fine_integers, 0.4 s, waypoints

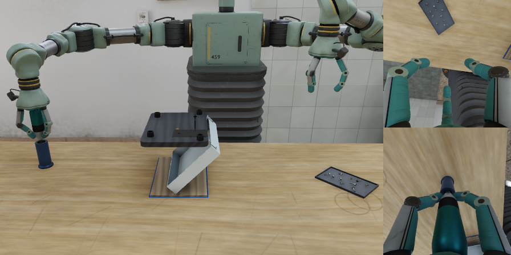R 473 -622 119, 0 0 -100, -64 77 0, 23, tips 0 -19 146, 19 12 146, -16 9 146. L 425 269 262, 0 -1 -100, 64 -77 0, 78, tips 0 47 146, 41 -23 147, -41 -24 146. Base. Camera 1416 -90 515, -93 -4 -37, -4 100 -1
47344,-62155,11913,-10677,29531,-12,2335,0,-1852,14592,1870,1199,14602,-1585,913,14645,42485,26923,26178,29516,10590,-57,7796,0,4693,14641,4071,-2344,14668,-4071,-2358,14631,0,0,0

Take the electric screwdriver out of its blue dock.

47385,-62070,18222,-10694,29536,-4,835,0,660,13053,-1321,-708,12301,1569,-851,12186,42483,26937,26144,29497,10581,-67,7904,0,4714,14643,4103,-2352,14671,-4113,-2389,14609,-9,0,0
